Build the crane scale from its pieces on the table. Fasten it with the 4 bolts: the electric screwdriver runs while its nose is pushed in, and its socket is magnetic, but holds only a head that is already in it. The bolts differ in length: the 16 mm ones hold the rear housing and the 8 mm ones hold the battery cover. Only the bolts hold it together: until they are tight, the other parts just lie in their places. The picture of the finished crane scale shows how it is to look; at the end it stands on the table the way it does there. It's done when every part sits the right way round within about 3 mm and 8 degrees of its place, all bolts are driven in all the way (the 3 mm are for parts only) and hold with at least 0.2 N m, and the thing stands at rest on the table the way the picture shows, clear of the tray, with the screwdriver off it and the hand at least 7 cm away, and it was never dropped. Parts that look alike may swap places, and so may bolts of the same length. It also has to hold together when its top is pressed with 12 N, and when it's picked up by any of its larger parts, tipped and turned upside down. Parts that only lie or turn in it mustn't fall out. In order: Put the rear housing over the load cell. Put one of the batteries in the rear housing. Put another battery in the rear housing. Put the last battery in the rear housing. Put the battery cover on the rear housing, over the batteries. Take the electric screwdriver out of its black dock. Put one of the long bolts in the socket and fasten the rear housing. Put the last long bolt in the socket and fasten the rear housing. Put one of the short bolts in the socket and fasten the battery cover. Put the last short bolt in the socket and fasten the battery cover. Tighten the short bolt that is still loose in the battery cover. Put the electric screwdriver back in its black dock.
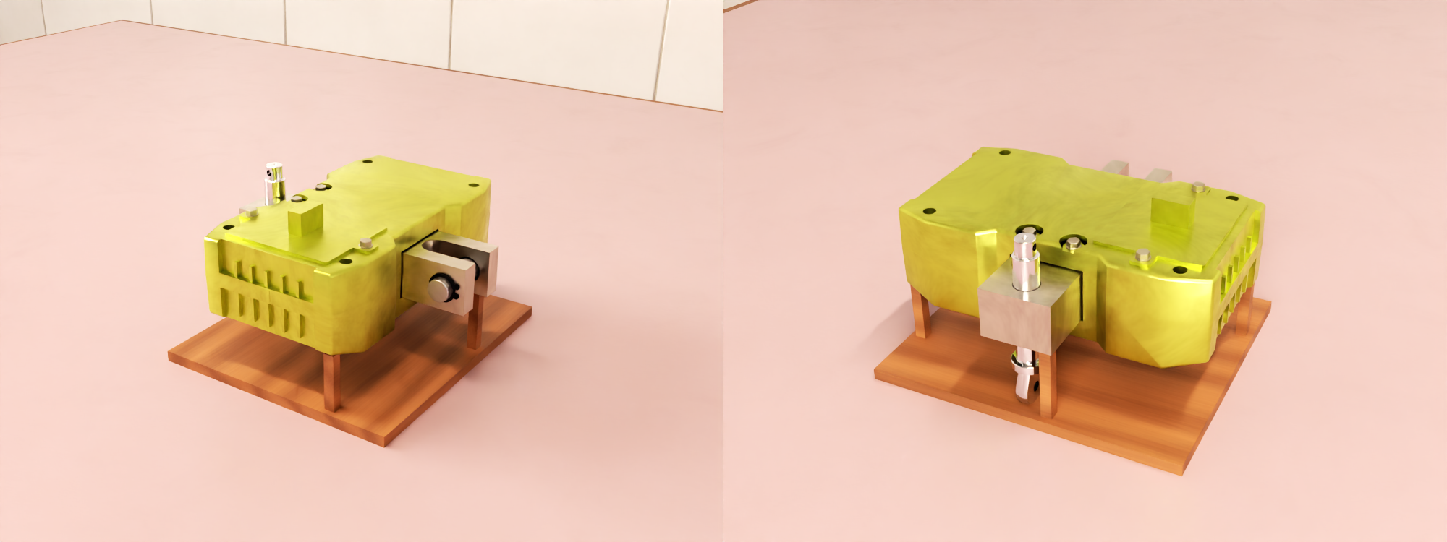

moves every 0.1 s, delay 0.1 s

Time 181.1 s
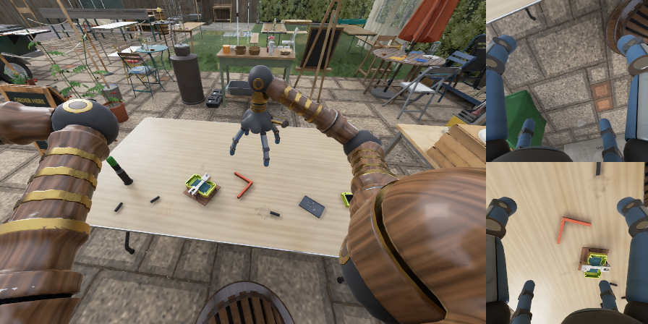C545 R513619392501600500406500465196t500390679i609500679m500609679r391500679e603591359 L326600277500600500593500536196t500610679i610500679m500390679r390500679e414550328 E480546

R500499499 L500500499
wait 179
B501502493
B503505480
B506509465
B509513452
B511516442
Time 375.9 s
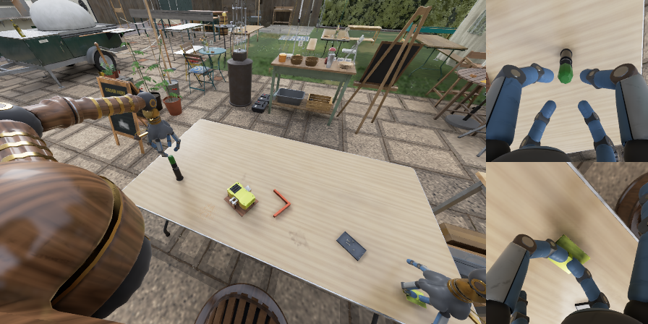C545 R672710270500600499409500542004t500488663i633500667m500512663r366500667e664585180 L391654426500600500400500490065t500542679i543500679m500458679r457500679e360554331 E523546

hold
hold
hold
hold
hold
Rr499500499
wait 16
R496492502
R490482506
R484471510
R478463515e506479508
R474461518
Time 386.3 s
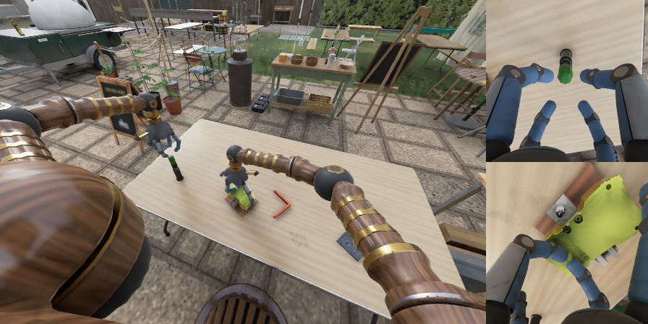C545 R489699389499600501429500430004t500489663i633500667m500512663r366500666e569599324 L392655425500600500400500490065t500542679i543500679m500458679r457500679e361553330 E523546

R501499499
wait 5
Rm500498499
Rt500501500m500499500
Rt500499500m500501500
Rt500498500m500502500
Rt500497500m500502500
Rm500502500
Ri502500499r499500499
Ri507500495m500501499r494500495
Rt500497499i509500493m500503499r491500494
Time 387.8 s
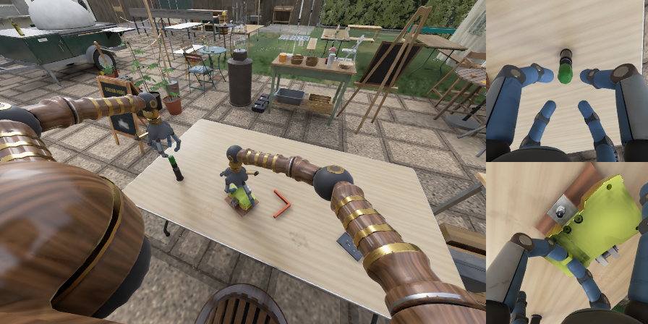C545 R489699390499600501429500430010t500485664i635500666m500515664r365500666e569599324 L392655425500600500400500490065t500542679i543500679m500458679r457500679e361553330 E523546

Rt500496499i508500493m500504499r492500494
Ri506500495r494500496
Ri504500497r497500497
Rt500498500m500502500
R501496499t500499500
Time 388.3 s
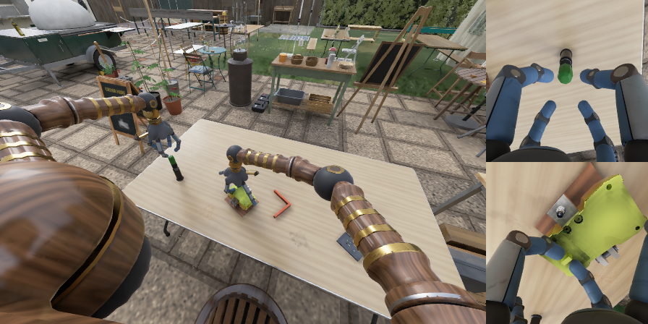C545 R489699390499600501429500430018t500481663i646500658m500519662r355500659e569599324 L392655425500600500400500490065t500542679i543500679m500458679r457500679e361553330 E523546

R501492499t500496500m500504500r499500499
R501488498t500495500m500505500
R500486498t500496500
R500483499t500493500m500508500e499491503
R500482498t500496500m500504500
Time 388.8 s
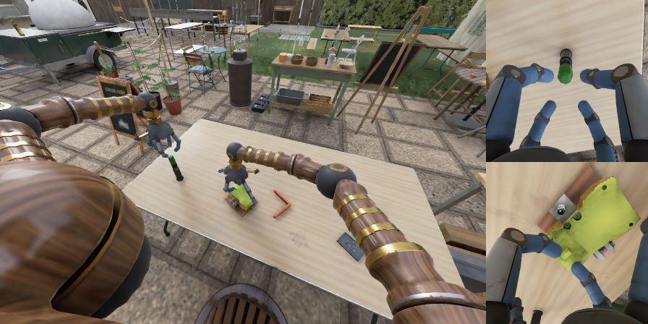C545 R489694390499600501429500430029t500476663i646500658m500524662r354500658e570597325 L392655425500600500400500490065t500542679i543500679m500458679r457500679e361553330 E523546

R501483498t500492500m500508500
R501486499t500491504m500511507
R501492499t500486512m500513512
Rt500489513m500510511
Rm500508509
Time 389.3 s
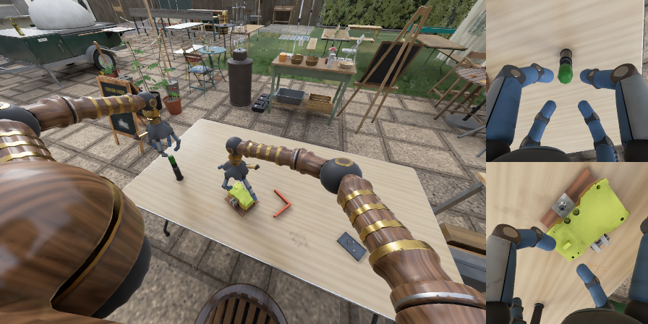C545 R489687389499600501429500430059t500460671i646500658m500539671r354500658e572592326 L392654425500600500400500490065t500542679i543500679m500458679r457500679e361553330 E523546

R501499499
Rt500498502
Rt500499500
Rt500499500
hold
hold
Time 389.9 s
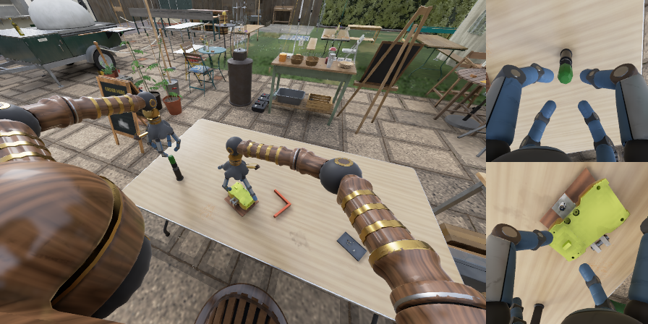C545 R489687390499600501429500430070t500456677i646500658m500545678r354500658e572592326 L392654425500600500400500490065t500542679i543500679m500458679r457500679e361553330 E523546

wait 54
R506499496500501500500m500499499
R516501491500503500500
R528502485500506500500t500501499m500498499e528501495
R538503481500509500500t500505498i498500501m500494498r503500503
R544503479500510500500t500508497i495500505m500489496r506500505e543503489
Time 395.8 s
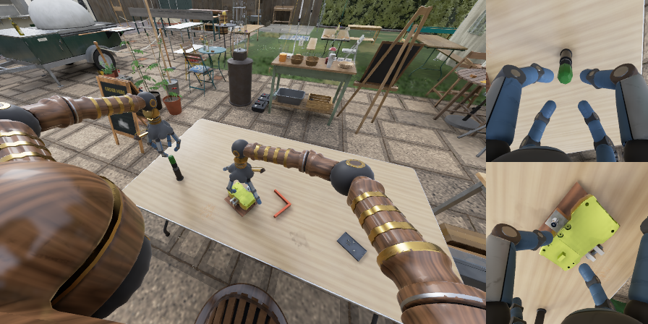C545 R498688385500600501424500435068t500456677i646500658m500544677r354500658e580593325 L392654425500600500400500490065t500542679i543500679m500458679r457500679e361553330 E523546

R546504477499511500500t500512495i492500506m500483493r508500506
R545502478499511500500i492500506r508500506e542502485
R546502478499511500500t500508495i492500506m500488494r508500506
R547502478499511500500t500503497i492500506m500495497r508500505e541502481
R547502477499511500500t500494499i510500492m500508494r491500493
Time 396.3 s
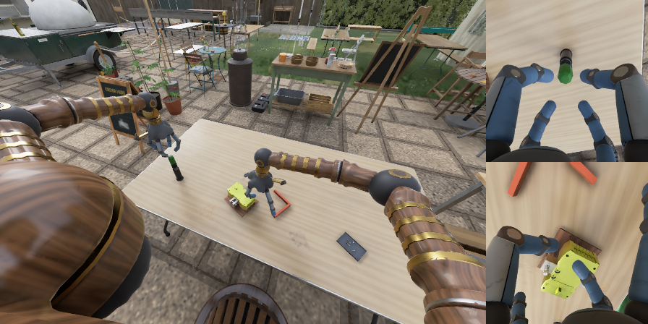C545 R525691373499600501411500454033t500471670i634500667m500524668r367500667e611594314 L392654425500600500400500490065t500542679i543500679m500458679r457500679e360553330 E523546

R548502477499510500500t500495494m500511496r487500490
R549502477499511500500t500493500m500514503e538500475
R549503477499511500500t500500497m500504500r495500496
R548504478499511499500t500497502m500504503
R547504478499511499500t500500498m500501499e531501471
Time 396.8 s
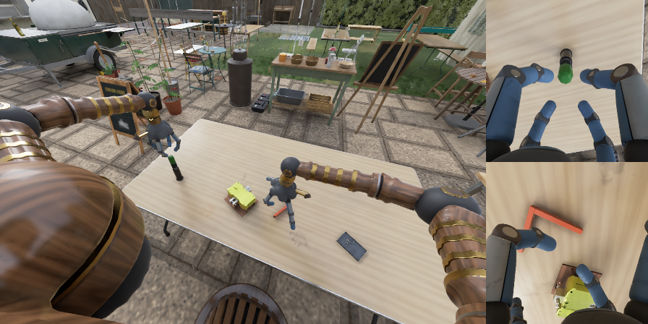C545 R549692363499600501404500471051t500465667i645500658m500535666r354500657e629595302 L392654425500600500400500490065t500542679i543500679m500458679r457500679e360553330 E523546

R547504476499511500500m500501501
R548504476499511500500t500501498m500499498e530499467
R549504477499511500500
R549503478499510499500t500501500m500499500
R547502478499511499500t500503499i498500502m500495499r503500503e523498466
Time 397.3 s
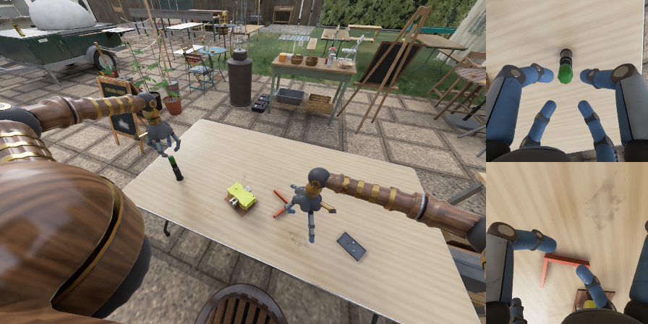C545 R575695351499600501400499492051t500465665i646500658m500535665r354500657e648595283 L391654425500600500400500490065t500542679i543500679m500458679r457500679e360553330 E523546

R547502478499511500500t500506497i493500506m500491496r507500506
R548503477499511500500t500509495m500486493r507500506e521496464
R548503476500511500500t500509494i492500506m500485489r508500506
R548502476500511499500t500497502i505500495m500505501r495500495
R549503476499511499500t500495503m500509504r493500494
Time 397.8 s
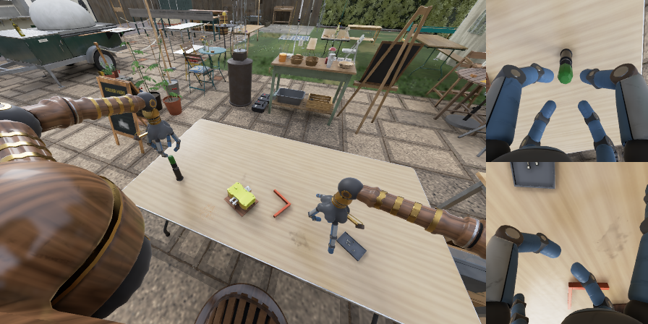C545 R601696339500600500401500513026t500475660i638500664m500521657r362500664e661593261 L391654426500600500400500490065t500542679i543500679m500458679r457500679e360553330 E523546

R548505478499511500500t500495503e512496465
R546505479500510500500t500499500m500503502
R544504479500510499500t500501500
R538503481500509499500
R529501486500507500500
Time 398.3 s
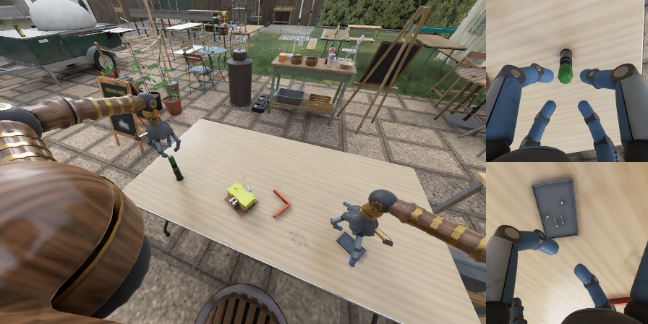C545 R626699328500600500406500533042t500469663i645500657m500531663r354500657e667592240 L391654426500600500400500490065t500542679i543500679m500458679r457500679e360554331 E523546

R518500491500504500500e502497492
R508500496
hold
hold
hold
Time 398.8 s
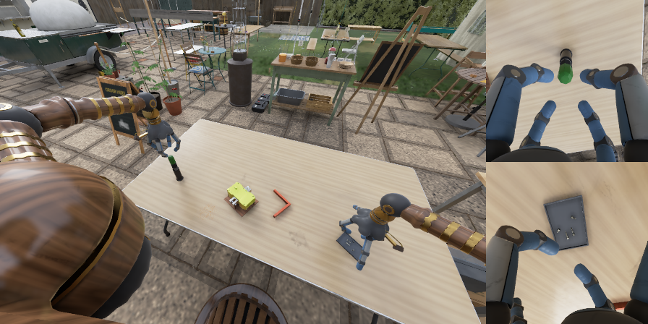C545 R633699325500600500407500537041t500470663i646500657m500531663r354500657e669591233 L391654426500600500400500490065t500542679i543500679m500458679r457500679e360554331 E523546

hold
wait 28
L500500498
L501508497500508500500
L501518496501517500500
L501523497501519500500
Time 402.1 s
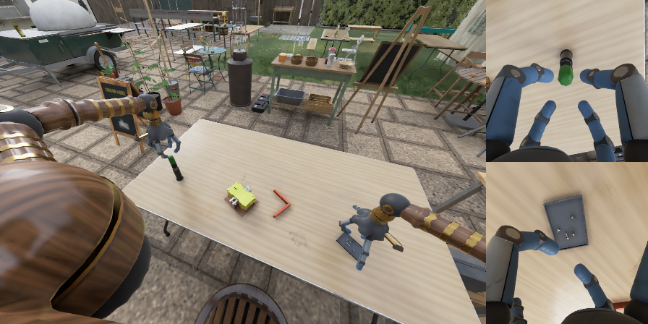C545 R632699326500600500407500537041t500470663i646500657m500531663r354500657e669591234 L391657425500600500400500499065t500542679i543500679m500458679r457500679e359555331 E523546

L501523497500516500500
L501523497500510500500e504513506
L501523498501504501500
L501521498501501501500
R501499498 L501520498
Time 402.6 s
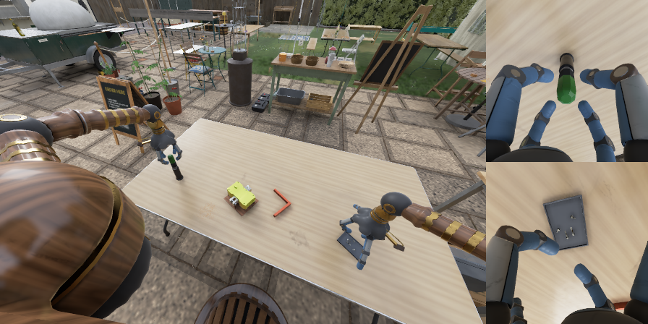C545 R632697326500600500407500537041t500470663i646500657m500531663r354500657e669590233 L391669425500600500402500519065t500542679i543500679m500458679r457500679e360561331 E523546

L500521498500500500500
L500519499
L501511499
hold
L500498499
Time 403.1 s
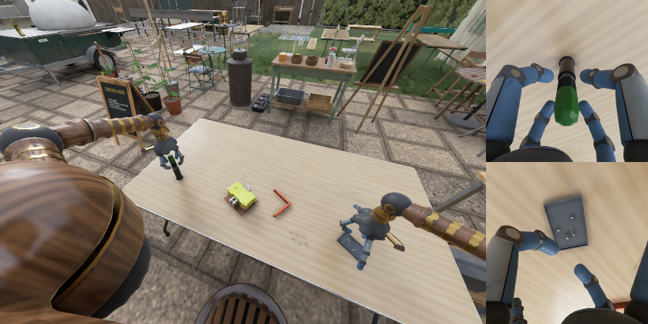C545 R632697325500600500407500537041t500470663i646500657m500531663r354500657e669590233 L391678425500600500402500520065t500542679i543500679m500458679r457500679e361569333 E523546

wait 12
Lt500498500i498500500m500502500r502500500
Lt500495500i494500500m500505500r505500500
Lt500495500r505500500
Lt500495500i494500500m500505500r505500500
Lt500495500i494500500m500505500r506500500
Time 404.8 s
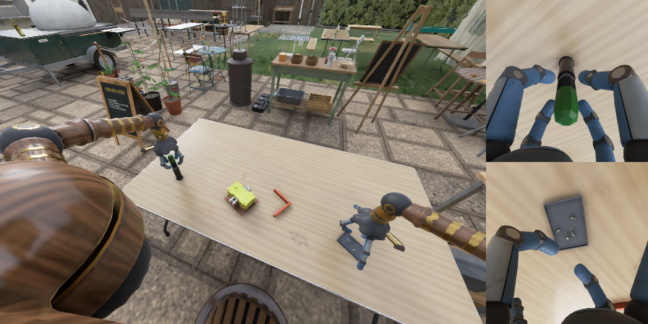C545 R632697325500600500407500537041t500470663i646500657m500531663r354500657e669590233 L391678425500600500402500520058t500538679i538500679m500461679r461500679e360569333 E523546

Lt500495500i494500500m500505500r505500500
Lt500495500i494500500m500505500r506500500
Lt500495500i494500500m500505500r506500500
Lt500495500i494500500m500505500r506500500
Lt500495500i494500500m500506500r506500500
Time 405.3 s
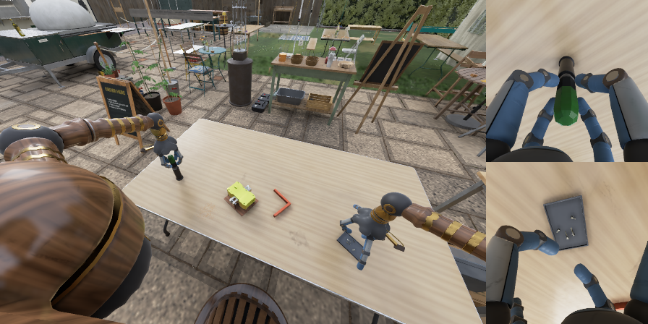C545 R632697325500600500407500537041t500470663i646500657m500531663r354500657e669590233 L391678425500600500402500520042t500530679i529500679m500469679r470500679e360569333 E523546

Lt500495500i494500500m500506500r506500500
Lt500495500i494500500m500506500r506500500
Lt500495500i498500499m500506499r506500499
Lt500499500m500503500r502500500
Lt500491495i484500492m500513493r514500493
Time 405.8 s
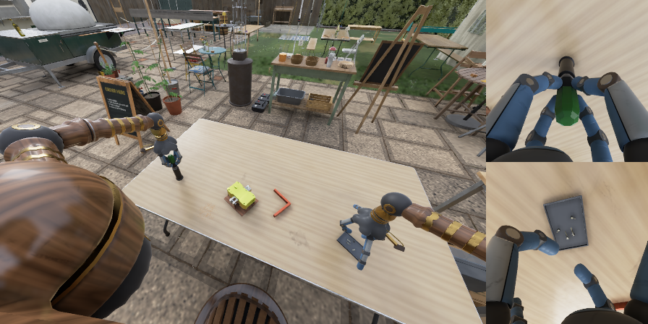C545 R632697325500600500407500537041t500470663i646500657m500531663r354500657e669590233 L391678425500600500402500519030t500524679i525500680m500475680r476500680e360569333 E523546

Lt500481489i469500482m500528483r528500483
Lt500472481i458500470m500540471r540500470
Lt500473482i459500471r540500471
Lr539500472
hold
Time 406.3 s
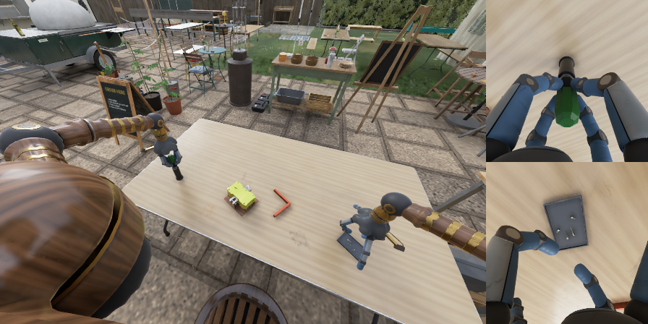C545 R632697325500600500407500537041t500470663i646500657m500531663r354500657e669590233 L391678425500600500402500520025t500522678i522500679m500477678r478500678e361569333 E523546

hold
hold
hold
Li460501472
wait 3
L501491499
L501481499
L501472498
L501465498e499482499
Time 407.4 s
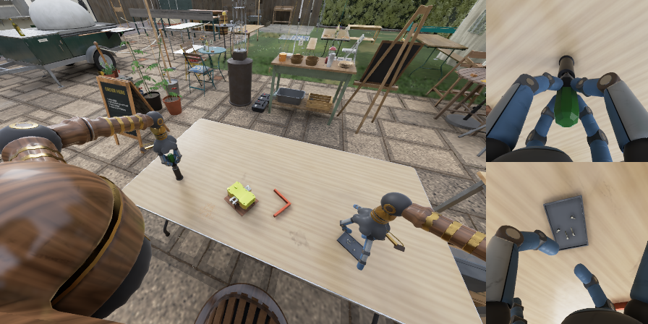C545 R632697325500600500407500537041t500470663i646500657m500531663r354500657e669590233 L391675425500600500402500519025t500522678i522500679m500477678r478500678e360567332 E523546

Re499501504 L500463498
L499464499m501539472e501481500
L500468498
L500463500e502480500
L500469498
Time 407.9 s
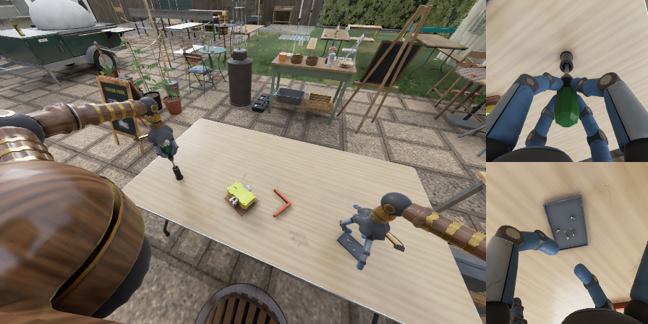C545 R632697325500600500407500537041t500470663i646500657m500531663r354500657e669590233 L391657425499600500402499520025t500522678i522500679m500477678r478500678e359557329 E523546

L501474498
L501484498
hold
L500497499
hold
